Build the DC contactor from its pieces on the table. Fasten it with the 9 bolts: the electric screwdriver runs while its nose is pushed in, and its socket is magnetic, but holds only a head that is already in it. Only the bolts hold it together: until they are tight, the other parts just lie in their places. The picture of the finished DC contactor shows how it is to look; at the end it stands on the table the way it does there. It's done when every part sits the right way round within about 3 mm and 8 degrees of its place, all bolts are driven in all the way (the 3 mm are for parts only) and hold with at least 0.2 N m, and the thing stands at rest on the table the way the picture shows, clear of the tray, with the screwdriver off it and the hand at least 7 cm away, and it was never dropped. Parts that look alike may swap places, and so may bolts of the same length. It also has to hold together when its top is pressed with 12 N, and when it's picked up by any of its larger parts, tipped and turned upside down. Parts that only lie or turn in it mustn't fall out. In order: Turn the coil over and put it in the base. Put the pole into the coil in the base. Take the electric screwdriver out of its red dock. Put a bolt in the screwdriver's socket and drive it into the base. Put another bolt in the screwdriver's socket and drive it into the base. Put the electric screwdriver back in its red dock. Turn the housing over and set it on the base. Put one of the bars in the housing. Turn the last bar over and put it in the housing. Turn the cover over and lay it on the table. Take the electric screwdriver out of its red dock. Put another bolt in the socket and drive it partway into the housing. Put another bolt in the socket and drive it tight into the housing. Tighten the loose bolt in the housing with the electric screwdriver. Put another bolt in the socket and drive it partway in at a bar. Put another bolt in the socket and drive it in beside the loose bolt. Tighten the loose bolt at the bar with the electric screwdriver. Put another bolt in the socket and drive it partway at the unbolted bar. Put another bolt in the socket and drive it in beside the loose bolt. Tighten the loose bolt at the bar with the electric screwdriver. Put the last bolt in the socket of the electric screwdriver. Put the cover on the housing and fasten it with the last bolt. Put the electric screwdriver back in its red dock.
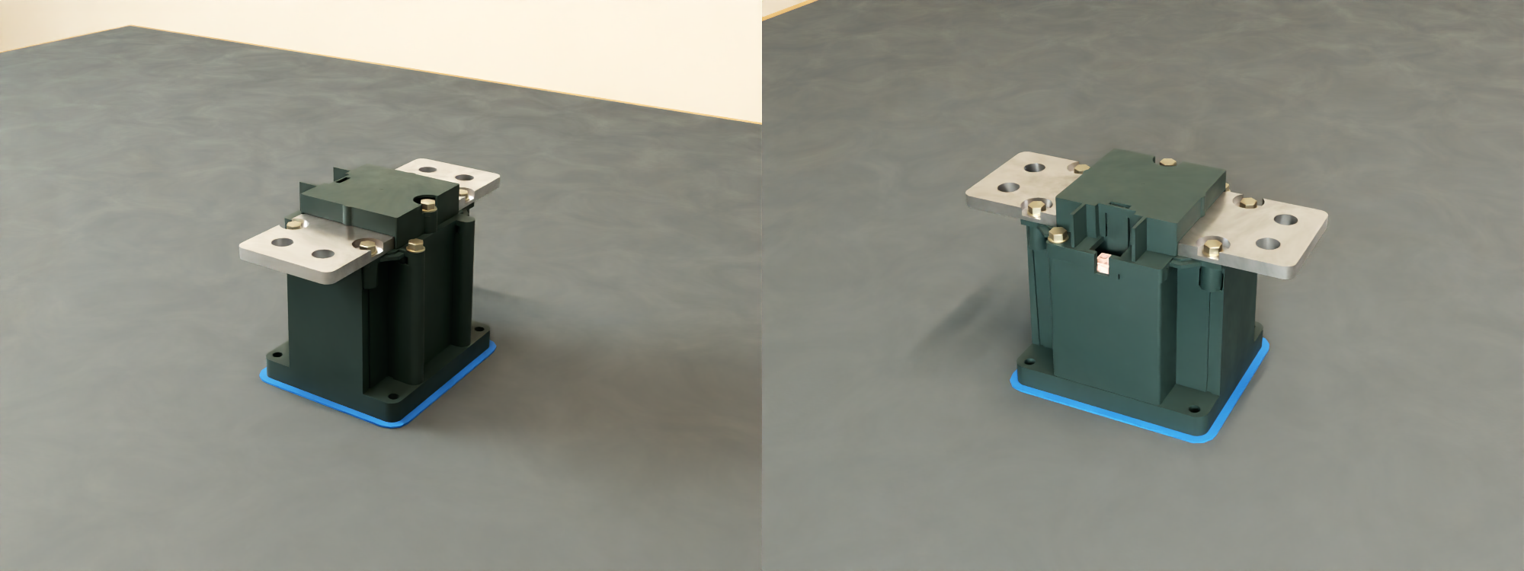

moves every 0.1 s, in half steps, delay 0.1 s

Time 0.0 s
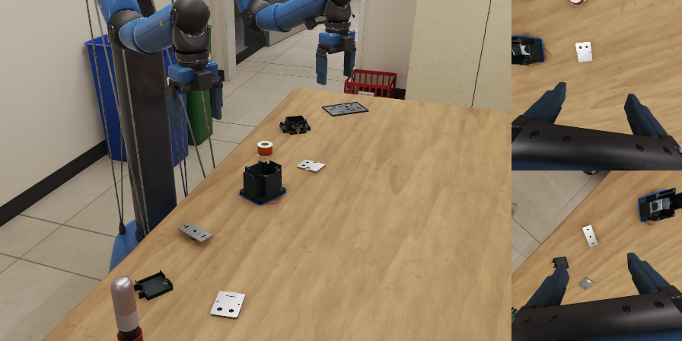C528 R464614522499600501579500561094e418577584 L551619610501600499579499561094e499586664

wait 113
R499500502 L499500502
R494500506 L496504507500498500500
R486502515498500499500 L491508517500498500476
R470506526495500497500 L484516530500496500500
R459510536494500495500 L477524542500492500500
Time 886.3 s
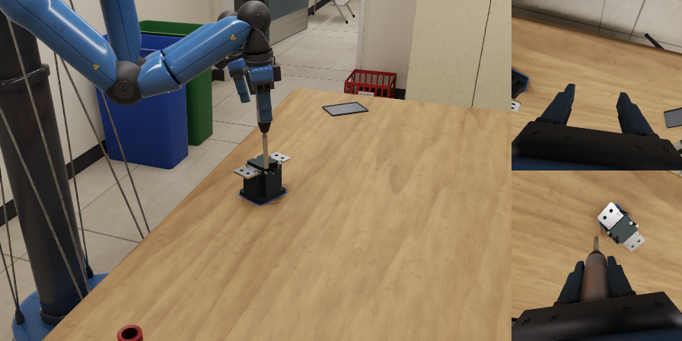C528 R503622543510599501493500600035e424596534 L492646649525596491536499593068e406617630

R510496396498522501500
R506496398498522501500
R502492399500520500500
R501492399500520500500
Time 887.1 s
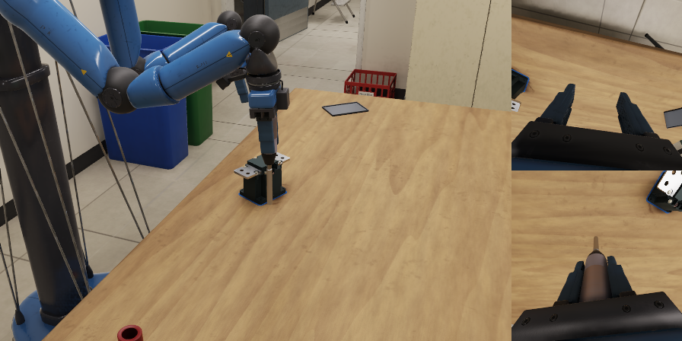C528 R503621500508600498522500597035e426593517 L492646649525596492536499593068e406617630

R478494400500520500500
R474494401500520500500
R469494401500520500500
R466494402499520502500
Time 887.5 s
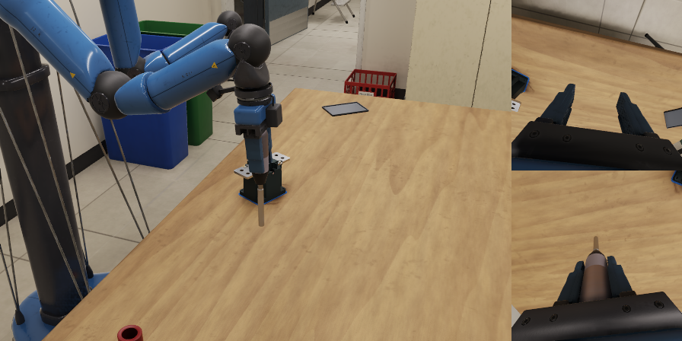C528 R498620477508600498537499593035e424592506 L492646649525596492536499593068e406617630

R462494403499520502500
R459492406500520500500
R455492409500520500500
R452494412500520500500
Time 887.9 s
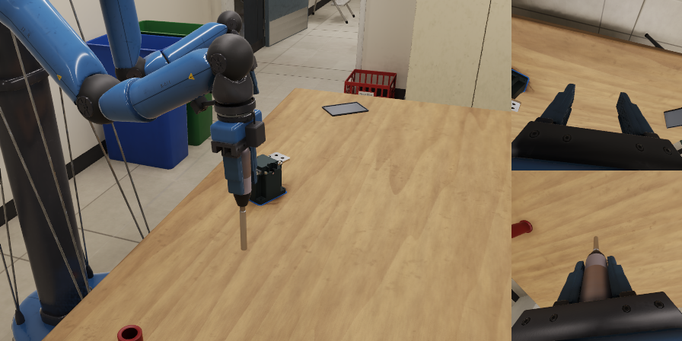C528 R488619453506600497553499585035e420590494 L492646649525596492536499593068e406617630

R446494414500520500500
R441494418501520502500
R437492419499520502500
R436492419498518501500
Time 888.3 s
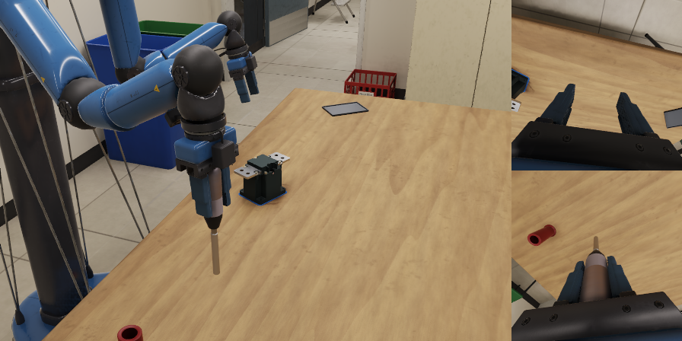C528 R475618435505600496566500576035e415589485 L492646649525596492536499593068e406617630

R436492421500518500500
R435494424500520500500
R432494429501520502500
R433494437501518502500
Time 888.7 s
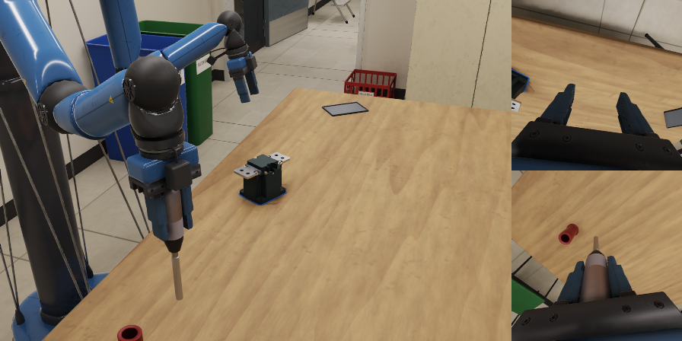C528 R461618418504600496576500565035e409587477 L492646649525596492536499593068e406617630

R440494447500514500500
R454496460500512500500
R469496474500508500500
R481494487498504501500
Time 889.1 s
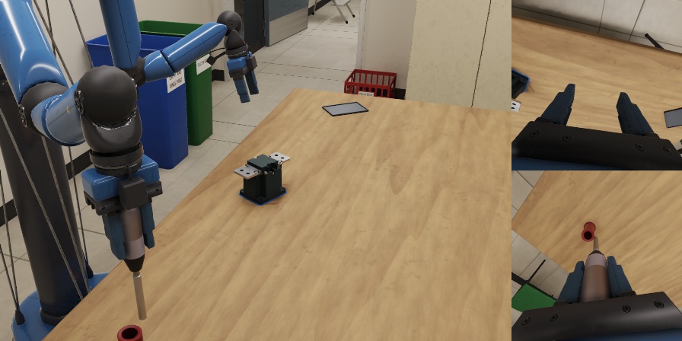C528 R450617408504600496582499558035e404586472 L492645649525596492536499593068e406617630

R493496496
hold
hold
hold
hold
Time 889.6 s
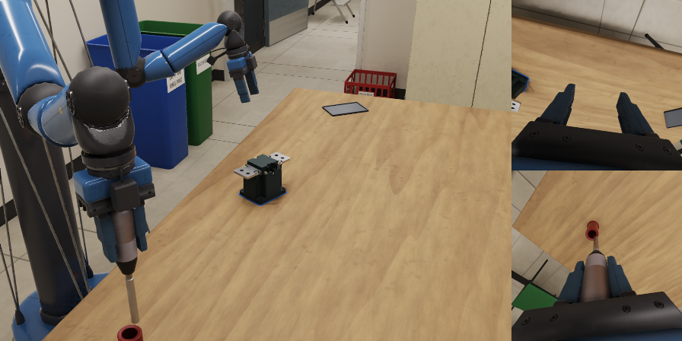C528 R449617408503600495582500557035e404587472 L492646649525596492535499593068e406617630

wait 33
R496498499
R491502499
R489512499
R489520499500502500500
R487530500
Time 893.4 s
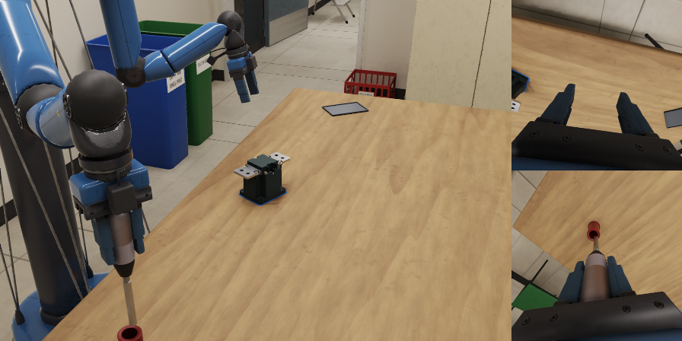C528 R448620407503600495582500557035e402588472 L492646649525596492536499593068e406617630

R489542499
R492552500
R496556499
R496562501
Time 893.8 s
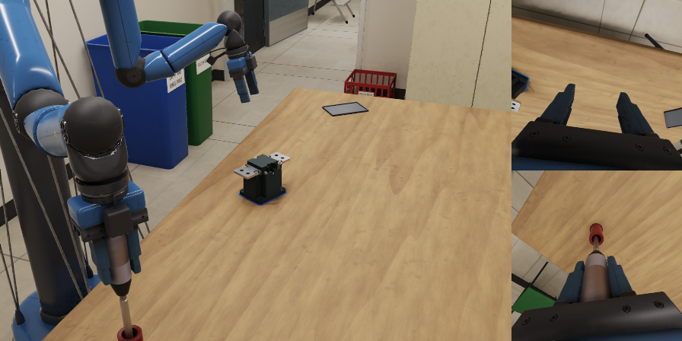C528 R446628407503600495582500557035e401590474 L492646649525596492536499593068e406617630

R499562502500500500500
R499554502
R498542501
R498526501
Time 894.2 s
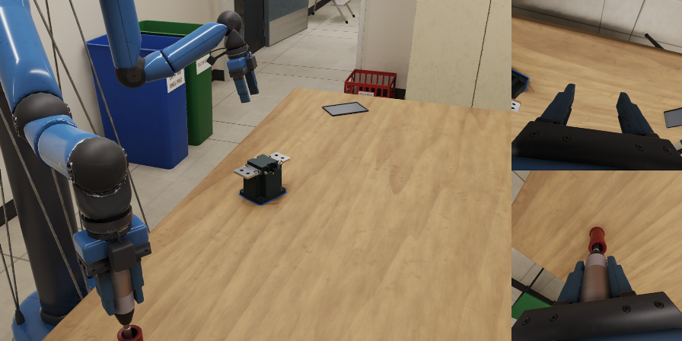C528 R445644407503600496582500557035e399593476 L492646649525596492536499593068e406617630

R499512502
hold
R501498502
hold
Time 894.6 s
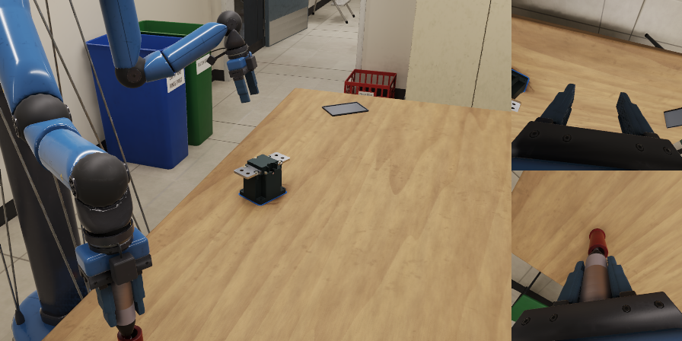C528 R445647407503600496582500557035e399593476 L492646649525596492535499593068e406617630

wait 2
R498498501
R500504500
R501508502
R501508502
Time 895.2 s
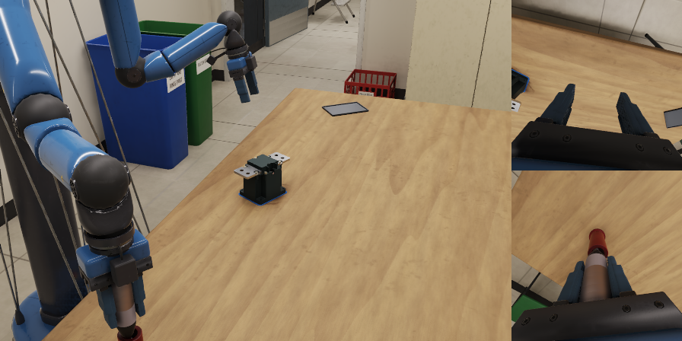C528 R445648407503600496582500557035e399593476 L492646649525596492536499593068e406617630

R501508502
R500510500
R500508500
R498504499
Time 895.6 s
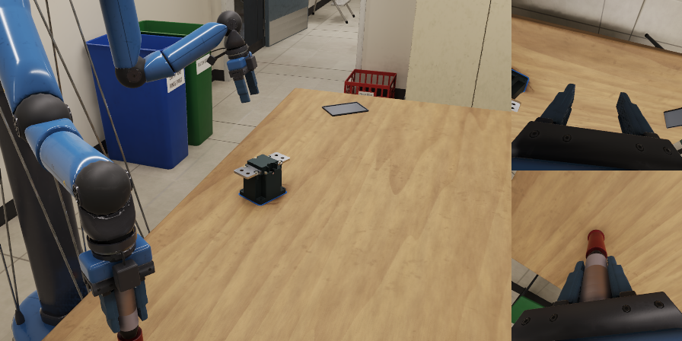C528 R446650408503600496582500557035e399593476 L492646649525596492535499593068e406617630

hold
R498502499
hold
R498502499500500500531
R498504499
hold
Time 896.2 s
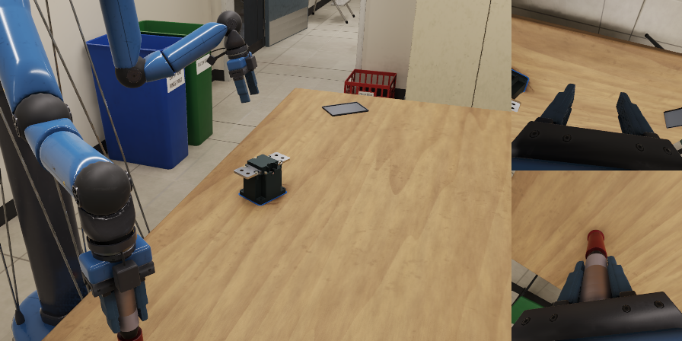C528 R446651407504600496582499557041e399593476 L492646649525596491536499593068e406617630

hold
hold
hold
hold
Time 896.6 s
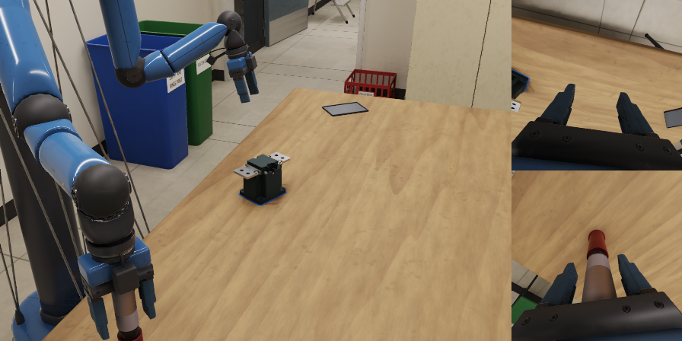C528 R446651407504600496582500557066e399593476 L492646649525596492536499593068e406617630

R501492502
R498482501
R498468501
R496452501
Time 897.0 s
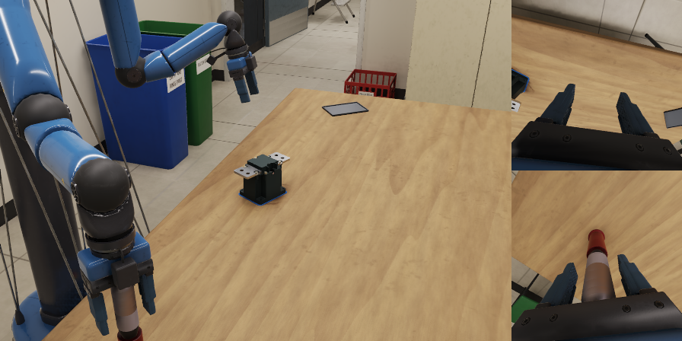C528 R445647407503600496582500557066e399593476 L492646649525596492536499593068e406617630

R497436503
R495424504
R495426506
R497434505
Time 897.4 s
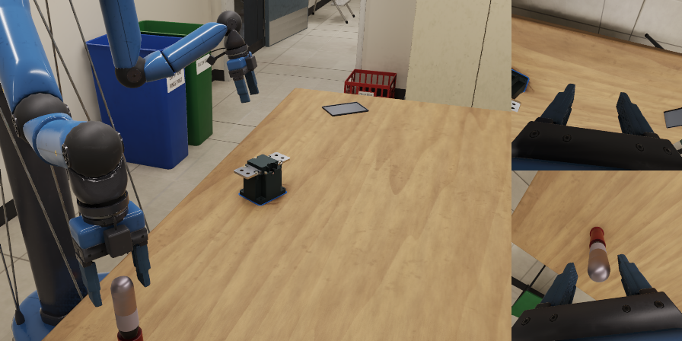C528 R445634408504600495582500557066e399593476 L492646649525596492535499593068e406617630

R499450502
R500468500
R500482500
hold
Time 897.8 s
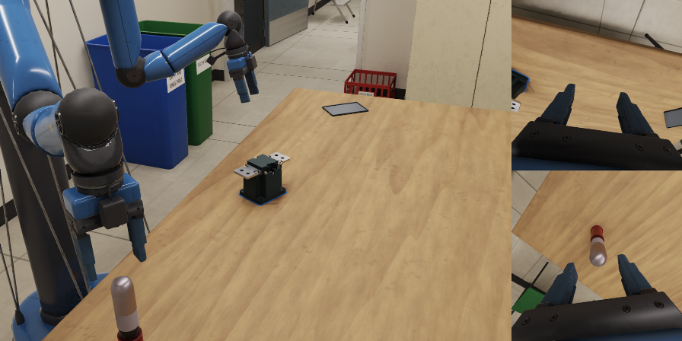C528 R444624409504600496582500557066e400591474 L492646649525596492536499593068e406617630

hold
hold
hold
hold
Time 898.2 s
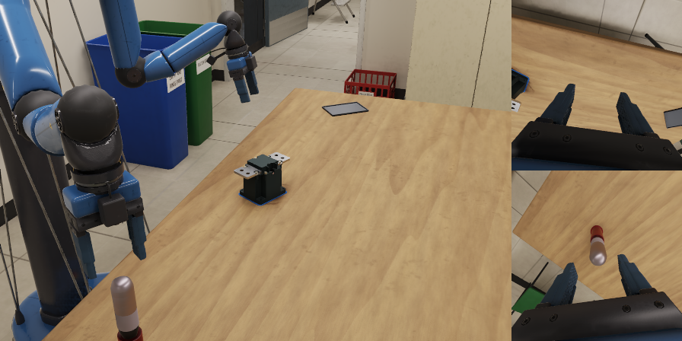C528 R444624409504600496582500557066e400591474 L492646649525596492535499593068e406617630

hold
hold
hold
hold
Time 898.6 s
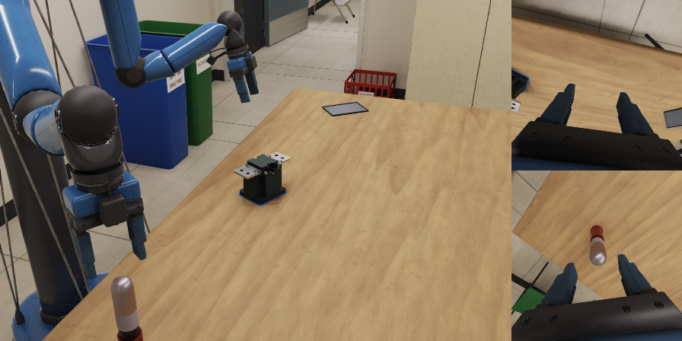C528 R444624409503600496582500557066e400591474 L492646649525596492536499593068e406617630

done
